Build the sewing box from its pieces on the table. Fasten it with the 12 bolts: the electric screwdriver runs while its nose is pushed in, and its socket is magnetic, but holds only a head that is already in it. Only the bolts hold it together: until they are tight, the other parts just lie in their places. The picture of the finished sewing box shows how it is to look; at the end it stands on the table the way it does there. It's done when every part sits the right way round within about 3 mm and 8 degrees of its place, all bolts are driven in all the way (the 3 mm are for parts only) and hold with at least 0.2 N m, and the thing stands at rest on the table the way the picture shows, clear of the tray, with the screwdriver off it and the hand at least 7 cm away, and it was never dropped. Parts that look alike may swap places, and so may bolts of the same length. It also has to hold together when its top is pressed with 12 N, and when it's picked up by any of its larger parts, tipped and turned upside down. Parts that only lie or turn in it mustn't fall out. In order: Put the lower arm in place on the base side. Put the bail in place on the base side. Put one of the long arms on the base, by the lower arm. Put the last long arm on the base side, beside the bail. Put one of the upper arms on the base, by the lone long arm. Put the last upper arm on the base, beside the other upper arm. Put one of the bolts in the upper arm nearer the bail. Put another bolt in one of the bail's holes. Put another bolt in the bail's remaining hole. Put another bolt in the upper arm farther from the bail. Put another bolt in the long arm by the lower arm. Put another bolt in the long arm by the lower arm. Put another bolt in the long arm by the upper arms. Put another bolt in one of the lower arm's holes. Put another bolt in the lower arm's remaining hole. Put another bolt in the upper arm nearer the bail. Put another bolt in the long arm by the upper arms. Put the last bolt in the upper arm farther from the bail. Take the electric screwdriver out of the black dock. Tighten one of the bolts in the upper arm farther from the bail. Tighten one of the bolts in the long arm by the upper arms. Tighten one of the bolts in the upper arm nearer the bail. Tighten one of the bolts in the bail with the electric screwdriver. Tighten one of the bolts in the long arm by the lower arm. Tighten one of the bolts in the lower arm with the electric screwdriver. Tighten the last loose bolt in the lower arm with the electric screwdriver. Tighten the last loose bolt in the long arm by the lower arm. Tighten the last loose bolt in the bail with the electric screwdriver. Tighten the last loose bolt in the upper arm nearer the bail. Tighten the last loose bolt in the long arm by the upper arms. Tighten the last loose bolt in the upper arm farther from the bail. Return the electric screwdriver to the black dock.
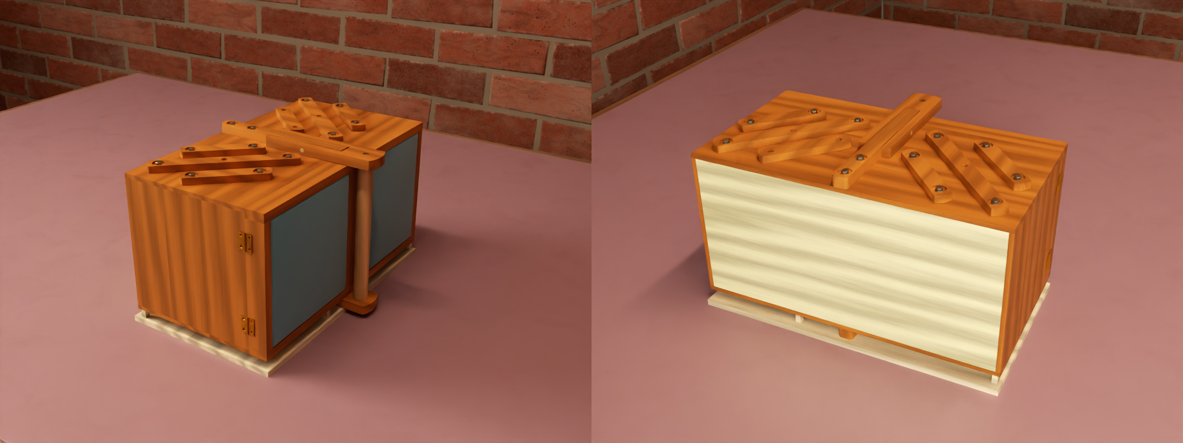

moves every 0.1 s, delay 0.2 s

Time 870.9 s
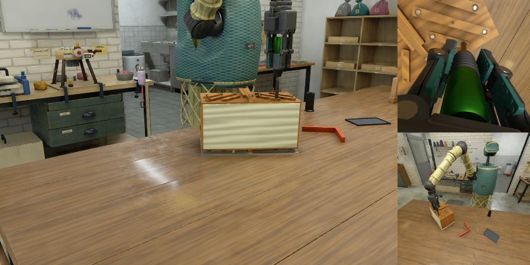C517 R563524515502600502568500427029e545401613

hold
R500498501
R499489501
R496484501
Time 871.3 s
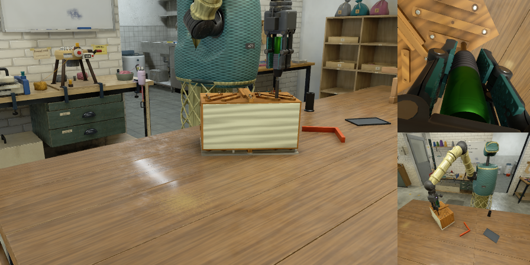C517 R563524515502600502568500427029e545401613

R492480500
R482484497
R470493494
R464500493
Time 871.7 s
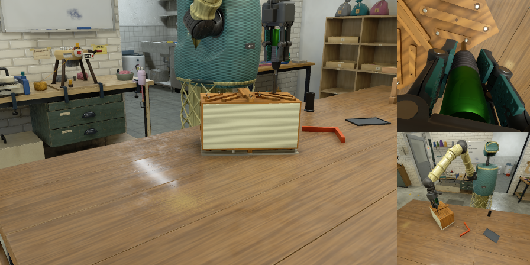C517 R560518515502600503568501427029e543399615

R465501493
R475498495
R484496497
R491496498
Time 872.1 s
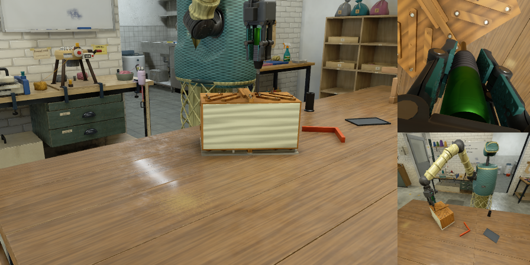C517 R546518512503600503568501427029e535397613

R495498499
R498498500
hold
hold
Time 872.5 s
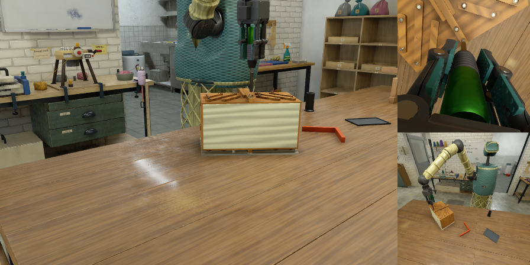C517 R542517511502600503568501427029e532397612

hold
hold
hold
hold
hold
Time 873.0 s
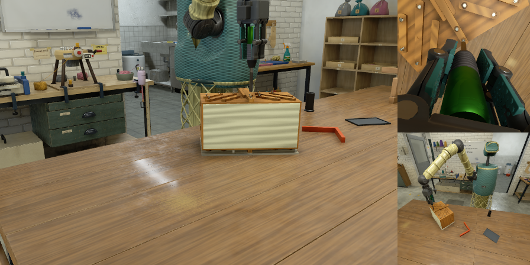C517 R542517511502600503568501427029e532397612

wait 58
R500500501
R501503502
R501506503
R501509502
R501509502
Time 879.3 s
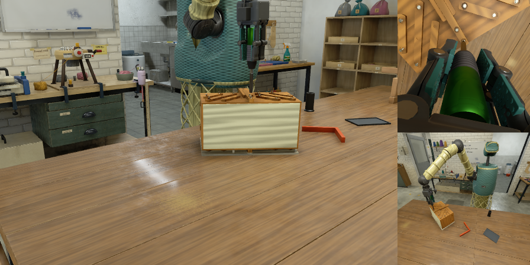C517 R542518511502600503568501427029e532397612

R501508501
R500506501
R500505501
hold
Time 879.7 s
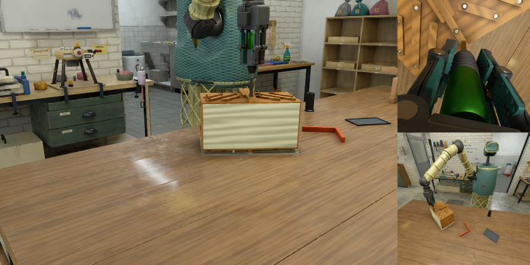C517 R543521511502600502568500427029e533398611

R500504501
hold
R500504501
hold
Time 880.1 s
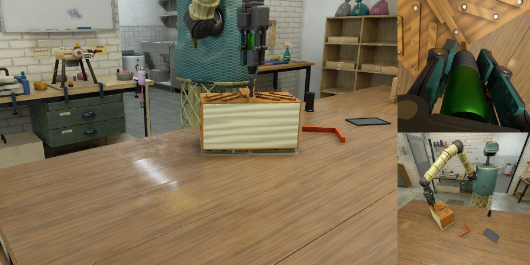C517 R543522512502600502568500427029e533399611

R499505501
hold
R500504500
hold
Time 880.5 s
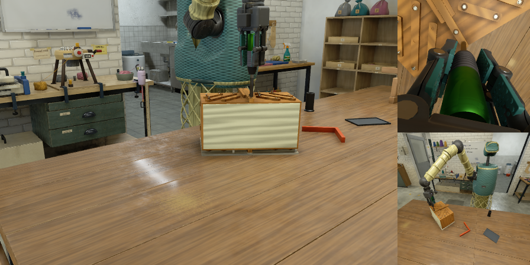C517 R543522512502600502568500427029e533399611

R501505501
hold
hold
R500505500
